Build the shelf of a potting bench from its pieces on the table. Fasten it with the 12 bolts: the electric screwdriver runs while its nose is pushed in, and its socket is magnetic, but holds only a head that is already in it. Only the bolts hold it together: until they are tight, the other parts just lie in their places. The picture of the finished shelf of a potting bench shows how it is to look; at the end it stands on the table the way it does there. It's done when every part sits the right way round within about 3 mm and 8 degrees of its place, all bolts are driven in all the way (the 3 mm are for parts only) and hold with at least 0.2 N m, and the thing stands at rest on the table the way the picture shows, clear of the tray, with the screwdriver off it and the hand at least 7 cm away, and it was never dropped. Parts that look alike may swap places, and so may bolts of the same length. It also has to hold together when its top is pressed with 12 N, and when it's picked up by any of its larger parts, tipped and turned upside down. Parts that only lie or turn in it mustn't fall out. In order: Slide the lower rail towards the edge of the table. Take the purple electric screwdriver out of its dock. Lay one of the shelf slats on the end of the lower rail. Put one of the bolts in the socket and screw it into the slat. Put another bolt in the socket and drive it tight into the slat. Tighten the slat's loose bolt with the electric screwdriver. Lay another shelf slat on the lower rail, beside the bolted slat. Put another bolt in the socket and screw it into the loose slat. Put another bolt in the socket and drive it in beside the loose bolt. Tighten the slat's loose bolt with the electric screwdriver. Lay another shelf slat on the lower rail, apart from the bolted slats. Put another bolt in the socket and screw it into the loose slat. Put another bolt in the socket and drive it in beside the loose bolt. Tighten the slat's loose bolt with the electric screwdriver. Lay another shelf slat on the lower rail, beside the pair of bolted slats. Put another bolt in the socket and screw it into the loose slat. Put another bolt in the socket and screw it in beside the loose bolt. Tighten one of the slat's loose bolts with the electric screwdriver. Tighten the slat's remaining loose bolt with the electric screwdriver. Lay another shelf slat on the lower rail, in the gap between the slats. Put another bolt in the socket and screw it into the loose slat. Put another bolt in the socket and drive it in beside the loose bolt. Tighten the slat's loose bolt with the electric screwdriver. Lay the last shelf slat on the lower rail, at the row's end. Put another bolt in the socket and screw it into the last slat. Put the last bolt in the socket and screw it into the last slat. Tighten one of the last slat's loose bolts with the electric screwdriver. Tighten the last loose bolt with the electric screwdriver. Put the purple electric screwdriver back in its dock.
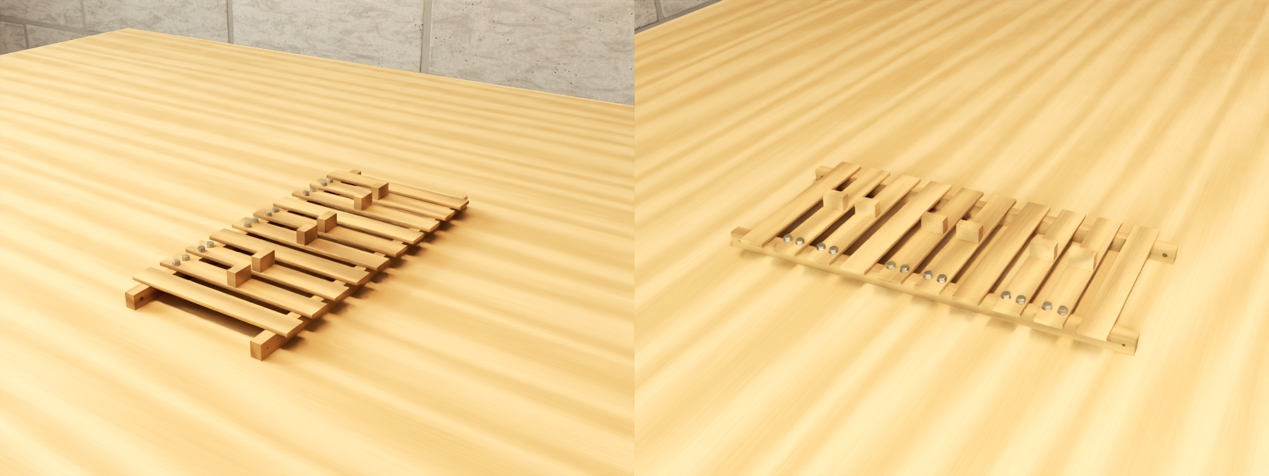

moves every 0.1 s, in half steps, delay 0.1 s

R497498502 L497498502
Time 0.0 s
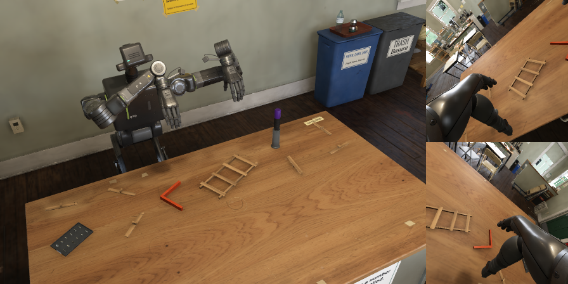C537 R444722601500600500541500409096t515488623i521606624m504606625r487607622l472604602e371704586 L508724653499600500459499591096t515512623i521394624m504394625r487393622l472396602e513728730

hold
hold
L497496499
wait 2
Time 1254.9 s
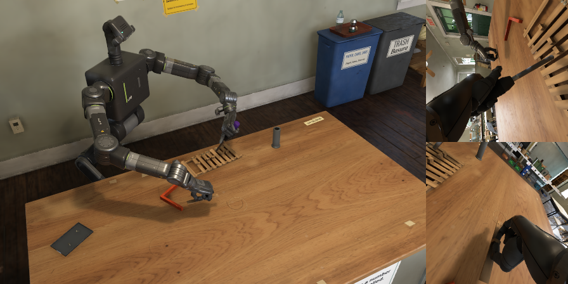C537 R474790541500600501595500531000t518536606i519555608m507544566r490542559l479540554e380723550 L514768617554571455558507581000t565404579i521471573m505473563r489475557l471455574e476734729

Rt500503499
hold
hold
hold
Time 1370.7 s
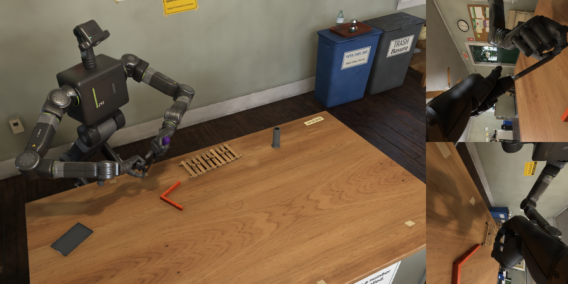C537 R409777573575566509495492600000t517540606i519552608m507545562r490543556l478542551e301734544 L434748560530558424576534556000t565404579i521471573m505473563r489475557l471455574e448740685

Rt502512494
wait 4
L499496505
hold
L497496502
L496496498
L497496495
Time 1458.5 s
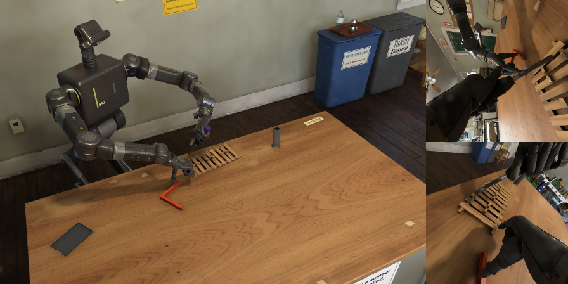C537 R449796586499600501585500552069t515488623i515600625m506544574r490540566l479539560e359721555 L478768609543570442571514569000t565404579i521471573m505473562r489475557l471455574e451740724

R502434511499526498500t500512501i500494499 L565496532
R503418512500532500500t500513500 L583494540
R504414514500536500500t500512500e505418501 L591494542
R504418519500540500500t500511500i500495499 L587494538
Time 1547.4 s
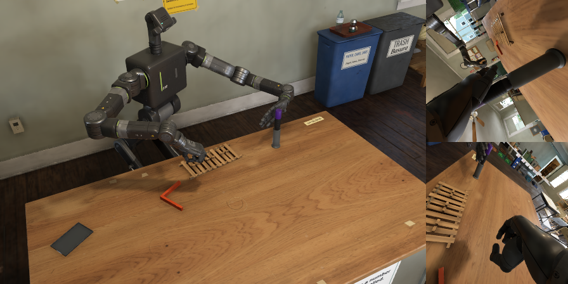C537 R466762571500600501599500515003t518534606i518560608m506543575r490540566l479539559e366710577 L573767647523522405597500524030t556396574i527357597m504346602r482355597l460377585e526744742

L498492545486498508500r500500501
L484492548490498506500
L469492555491500505500
L456486563
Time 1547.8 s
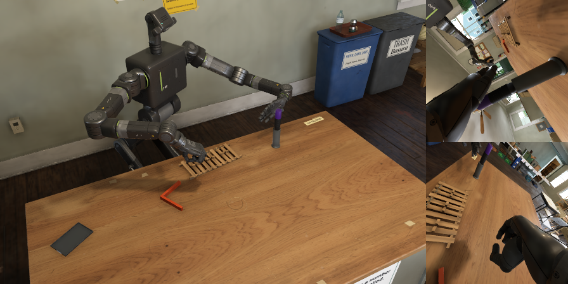C537 R466762571500600501599500515003t518534606i518560608m506543575r490540566l479539559e366710577 L572765656523516404597507525030t556396575i527357597m504346602r482355597l460377586e524748749

L447482563498500501500r500500499
L451484554
L463488540r500500499
L480496521
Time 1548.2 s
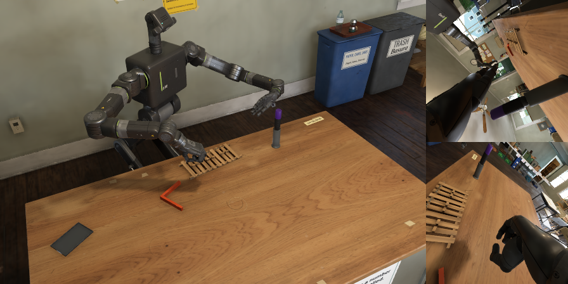C537 R466762572500600501599500515003t518534606i518560608m506543575r490540566l479539559e366710577 L562763667523515404597508525030t556396575i527357597m504346602r482355597l460377586e519751767

hold
hold
hold
hold
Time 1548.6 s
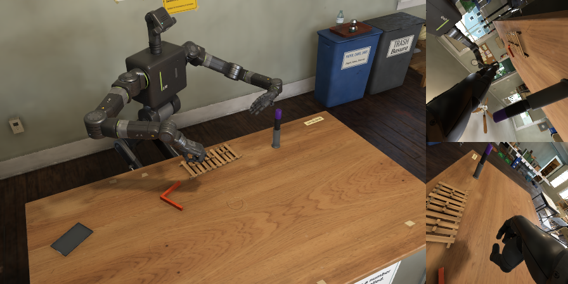C537 R466762571500600501599500515003t518534606i518560608m506543575r490540566l479539559e367710577 L561762669523515404597508525030t556396575i527357597m504346602r482355597l460377586e517751771

hold
hold
hold
hold
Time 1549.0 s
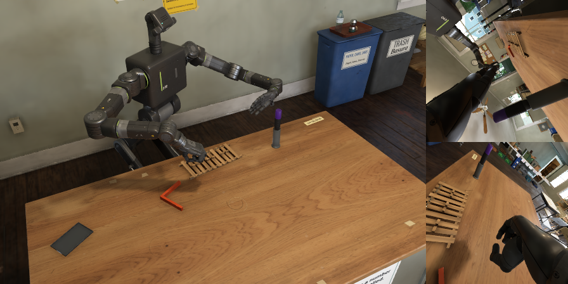C537 R466762571500600501599500515003t518534606i518560608m506543575r490540566l479539559e367710577 L561762669523515404597508524030t556396575i527357597m504346602r482355597l460377586e517751770

hold
hold
hold
hold
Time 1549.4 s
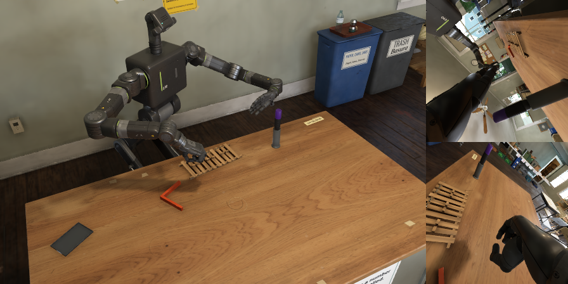C537 R466762571500600501599500515003t518534606i518560608m506543575r490540566l479539559e367710577 L561762669523515404597508524030t556396575i527357597m504346602r482355597l460377586e517751770

done
